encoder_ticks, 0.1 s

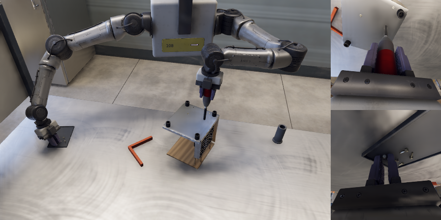R joints 29 79 -69 68 123 -47 -91, 363 -647 21, 19 29 -94, -84 55 0, 12. L joints 88 28 -82 115 91 -97 63, 434 63 328, 0 -1 -100, 41 91 -1, 34. Torso joints 371. Base. Camera 1281 -154 960, -77 4 -64, 6 100 -1
2376,2952,1266,2822,3450,1509,1016,12,3048,2368,1115,3355,3085,947,2762,34,371,0,0,2048

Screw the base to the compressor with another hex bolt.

2375,2951,1266,2821,3450,1510,1014,11,3045,2369,1111,3358,3076,949,2763,0,370,0,0,2048
